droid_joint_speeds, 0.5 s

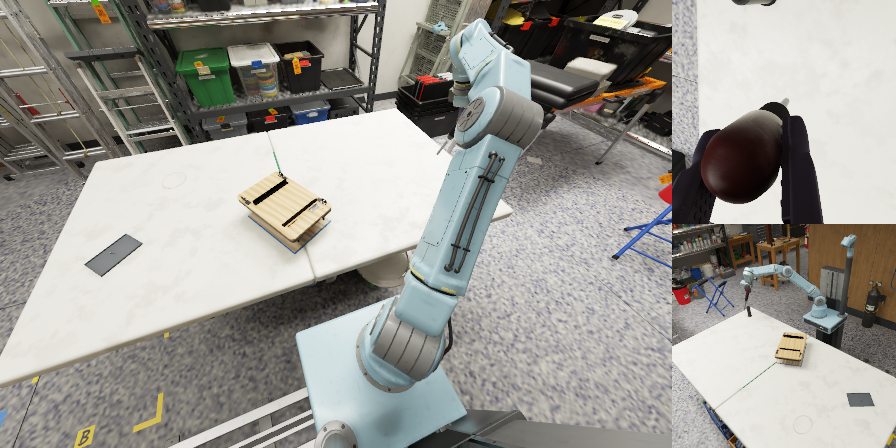R joints 50 43 28 51 -69 104 -84, 525 -445 345, -10 -30 -95, -40 88 -24, 34. Torso joints 468. Base. Camera 11 159 689, 59 -21 -78, -34 -94 0

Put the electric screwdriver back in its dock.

[0.10, 0.25, -0.19, -0.50, -0.21, 0.07, -1.56, 0.65, 0.000, 0.000, 0.000, 0.000]
